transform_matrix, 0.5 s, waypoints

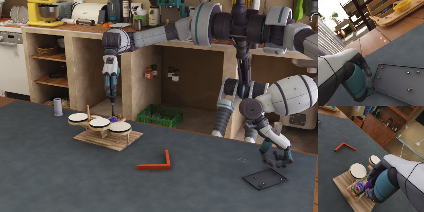R 611 -458 962, 3 2 -100, 94 35 3, 25, tips 23 35 153, 33 79 154, 9 82 153. L 661 327 786, 3 3 -100, 8 -100 -3, 0, tips 24 -45 133, 27 -72 136, 9 -54 93. Base. Camera 2017 472 1547, -84 -41 -37, -44 90 0
right matrix: -0.346 0.938 0.030 0.611 0.938 0.346 0.016 -0.458 0.005 0.034 -0.999 0.962; gripper: 0.025; thumb: 0.023 0.035 0.153; index: 0.033 0.079 0.154; middle: 0.009 0.082 0.153
left matrix: 0.996 0.082 0.034 0.661 0.081 -0.996 0.028 0.327 0.036 -0.025 -0.999 0.786; gripper: 0.000; thumb: 0.024 -0.045 0.133; index: 0.027 -0.072 0.136; middle: 0.009 -0.054 0.093
base: 0.000 0.000 0.000

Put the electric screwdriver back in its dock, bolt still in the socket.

right matrix: -0.346 0.938 0.031 0.611 0.938 0.346 0.015 -0.458 0.004 0.034 -0.999 0.963; gripper: 0.010; thumb: 0.024 0.062 0.144; index: 0.032 0.071 0.152; middle: 0.008 0.066 0.147
left matrix: 0.996 0.082 0.034 0.661 0.081 -0.996 0.028 0.327 0.036 -0.025 -0.999 0.787; index: 0.027 -0.071 0.136
